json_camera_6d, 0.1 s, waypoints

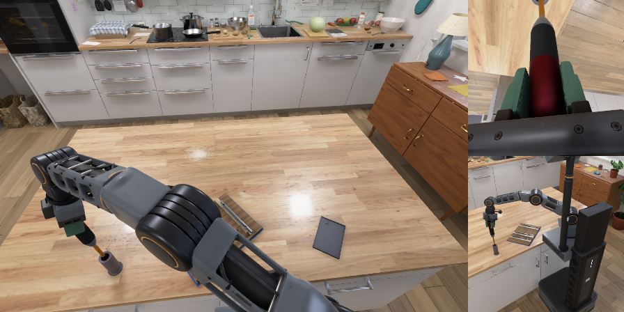R -414 175 589, -21 81 54, 59 55 -60, 35. Base. Camera 829, 0 -73 -68
{"arm": {"position": [-0.414, 0.175, 0.589], "rotation": [0.782, -0.195, 0.592, 0.588, 0.548, -0.595], "gripper": 0.035}, "base": [0.000, 0.000, 0.000]}

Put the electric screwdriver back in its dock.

{"arm": {"position": [-0.414, 0.197, 0.609], "rotation": [0.782, -0.195, 0.592, 0.588, 0.548, -0.595], "gripper": 0.025}, "base": [0.000, 0.000, 0.000]}
